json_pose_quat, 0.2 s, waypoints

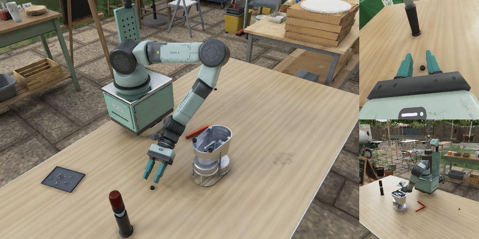R 319 -253 62, 23 -87 -43, -97 -26 0, 36. Camera 862 -647 848, -54 57 -62, 75 66 -5
{"arm": {"position": [0.319, -0.253, 0.062], "rotation": [0.327, 0.669, -0.515, 0.424], "gripper": 0.036}}

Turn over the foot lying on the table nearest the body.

{"arm": {"position": [0.317, -0.253, 0.043], "rotation": [0.329, 0.668, -0.514, 0.427]}}
